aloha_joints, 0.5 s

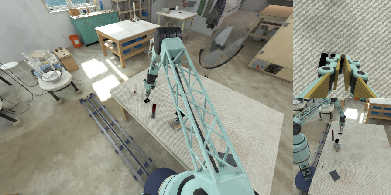R joints -23 70 82 15 23 -48, 865 384 73, 5 13 -99, 84 -54 -3, 8. Torso joints 349. Base. Head 12 50. Camera 55 226 1014, 63 13 -77, 21 -98 0
[-0.394, 1.215, 1.436, 0.259, 0.403, -0.832, 0.05, 0.349, 0.000, 0.000, 0.000, 0.210, 0.874]

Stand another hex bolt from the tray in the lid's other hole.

[-0.382, 1.207, 1.479, 0.283, 0.372, -0.870, 0.04, 0.349, 0.000, 0.000, 0.000, 0.209, 0.875]
